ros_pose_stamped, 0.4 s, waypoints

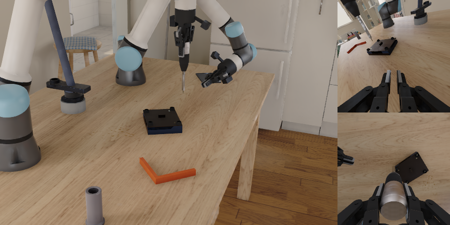R 435 96 280, 1 1 -100, -10 -100 -1, 37. L 481 299 91, -46 -82 -35, -75 57 -33, 12. Camera 890 -1310 658, -31 86 -39, 94 35 2
right_pose: {position: {x: 0.4352, y: 0.0956, z: 0.2798}, orientation: {x: -0.999, y: 0.049, z: -0.003, w: 0.004}}
right_gripper: {position: 0.0373}
left_pose: {position: {x: 0.4809, y: 0.2987, z: 0.0909}, orientation: {x: 0.280, y: -0.771, z: 0.372, w: 0.435}}
left_gripper: {position: 0.0119}

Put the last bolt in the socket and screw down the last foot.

right_pose: {position: {x: 0.4114, y: 0.0274, z: 0.2837}, orientation: {x: -0.991, y: -0.133, z: -0.002, w: -0.002}}
right_gripper: {position: 0.0276}
left_pose: {position: {x: 0.4714, y: 0.3937, z: 0.0931}, orientation: {x: 0.193, y: -0.888, z: 0.327, w: 0.261}}
